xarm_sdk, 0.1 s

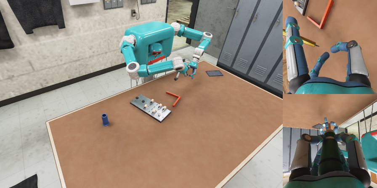R 469 -53 253, -22 74 -64, -79 25 56, 28, tips 0 -21 122, 22 0 122, 0 20 123, -19 0 122. L 435 74 135, 16 -62 -77, -98 -3 -18, 9, tips 0 11 111, 86 0 117, 0 -11 111, -80 0 119. Base. Camera 1071 -954 895, -60 48 -65, 63 78 0
right.set_servo_cartesian([469.5, -53.5, 253.0, 138.9, 31.8, -132.4])
right.set_gripper_position(186)
right.move_thumb(0.0, -21.5, 121.6)
right.move_index(21.6, 0.0, 122.0)
right.move_middle(0.0, 19.5, 123.0)
right.move_ring(-19.3, 0.0, 121.9)
left.set_servo_cartesian([434.8, 73.8, 135.3, -166.9, -38.1, -96.2])
left.set_gripper_position(58)
left.move_thumb(0.0, 11.1, 111.3)
left.move_index(85.9, 0.0, 116.9)
left.move_middle(0.0, -11.0, 110.9)
left.move_ring(-79.8, 0.0, 119.5)
base.move(0.0, 0.0, 0.0)

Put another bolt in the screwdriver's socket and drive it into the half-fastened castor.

right.set_servo_cartesian([471.1, -66.5, 258.6, 140.8, 32.5, -130.1])
right.set_gripper_position(86)
right.move_thumb(0.0, 9.5, 100.7)
right.move_index(-21.4, -5.0, 85.0)
right.move_middle(1.0, -21.5, 88.9)
right.move_ring(21.7, -5.0, 86.9)
left.set_servo_cartesian([421.0, 96.8, 115.0, -167.8, -38.2, -94.9])
left.set_gripper_position(65)
left.move_thumb(0.0, 11.6, 111.3)
left.move_index(94.5, 0.0, 109.7)
left.move_middle(0.0, -11.0, 111.0)
left.move_ring(-92.2, 0.0, 111.4)
